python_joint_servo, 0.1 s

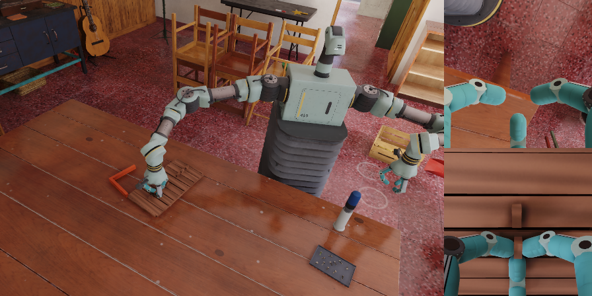R joints 75 75 -95 62 -109 84 -67, 412 -652 12, -1 0 -100, -87 -50 1, 8, tips 0 -12 132, 11 6 133, -10 5 132. L joints 76 71 -72 132 -131 122 139, 345 330 140, -3 2 -100, -50 87 3, 29, tips 0 23 133, 19 -12 133, -19 -11 133. Torso joints 309. Base. Camera 1251 -383 997, -77 -1 -64, -8 99 8
right.servo_j([1.310, 1.304, -1.663, 1.085, -1.902, 1.470, -1.173])
right.gripper.move(0.008)
right.move_thumb(0.000, -0.012, 0.132)
right.move_index(0.011, 0.006, 0.133)
right.move_middle(-0.010, 0.005, 0.132)
left.servo_j([1.330, 1.231, -1.265, 2.297, -2.291, 2.123, 2.420])
left.gripper.move(0.029)
left.move_thumb(0.000, 0.023, 0.133)
left.move_index(0.019, -0.012, 0.133)
left.move_middle(-0.019, -0.011, 0.133)
torso.move(0.309)
base.move(0.000, 0.000, 0.000)

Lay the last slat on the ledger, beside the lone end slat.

right.servo_j([1.309, 1.304, -1.663, 1.084, -1.901, 1.470, -1.174])
right.gripper.move(0.016)
right.move_thumb(0.000, -0.017, 0.132)
right.move_index(0.015, 0.009, 0.132)
right.move_middle(-0.014, 0.008, 0.132)
left.servo_j([1.330, 1.230, -1.266, 2.297, -2.292, 2.124, 2.420])
left.move_index(0.020, -0.012, 0.133)
